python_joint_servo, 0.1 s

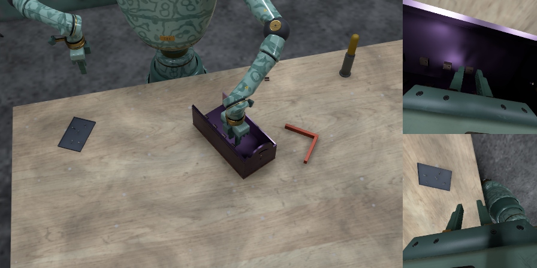R joints 57 71 -57 134 -140 116 98, 338 -297 212, 0 0 -100, -98 -21 0, 32. L joints 80 38 -102 72 105 -77 8, 538 277 54, 1 0 -100, 77 63 1, 27. Torso joints 349. Base. Camera 1641 265 1621, -58 -6 -81, -6 100 -3
right.servo_j([1.003, 1.245, -1.003, 2.346, -2.452, 2.033, 1.711])
right.gripper.move(0.032)
left.servo_j([1.391, 0.658, -1.779, 1.254, 1.834, -1.339, 0.138])
left.gripper.move(0.027)
torso.move(0.349)
base.move(0.000, 0.000, 0.000)

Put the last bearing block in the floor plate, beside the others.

right.servo_j([1.007, 1.247, -1.000, 2.350, -2.449, 2.038, 1.711])
left.servo_j([1.503, 0.722, -1.816, 1.385, 1.897, -1.406, 0.228])
torso.move(0.347)
